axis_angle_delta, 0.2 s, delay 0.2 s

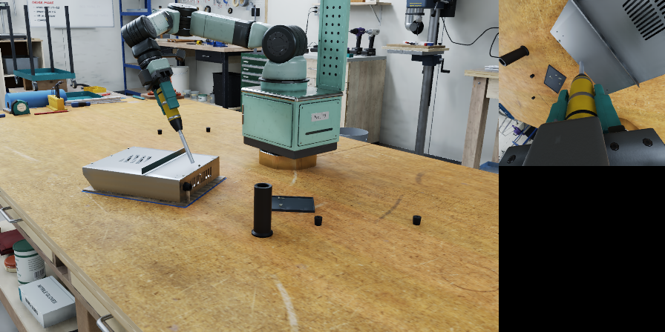R 419 -33 981, -11 49 -86, -9 -87 -49, 36. Camera 1094 1133 1217, -61 -74 -29, -78 63 1

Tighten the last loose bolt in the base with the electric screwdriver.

position: -0.2 0.0 1.2; rotation: 0.26 -0.87 -0.43 0.5; gripper: 2.6
